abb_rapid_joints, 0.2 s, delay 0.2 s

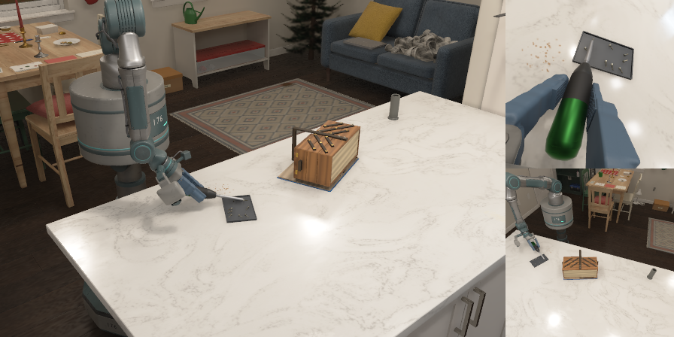R joints 51 65 112 96 41 4, 451 -266 807, 57 33 -75, 50 -87 0, 36. Torso joints 305. Base. Camera 1124 -1556 1674, -31 83 -47, 94 35 -1
MoveAbsJ [51.3,64.8,112.3,96.2,40.6,3.5], vmax, fine, tool0;
g_MoveTo 35.6;
Set_torso [304.6];
Set_base [0.0,0.0,0.0];

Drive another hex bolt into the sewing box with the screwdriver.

MoveAbsJ [49.7,64.5,112.1,97.1,39.8,4.4], vmax, fine, tool0;
g_MoveTo 0.0;
Set_base [0.1,0.0,0.0];
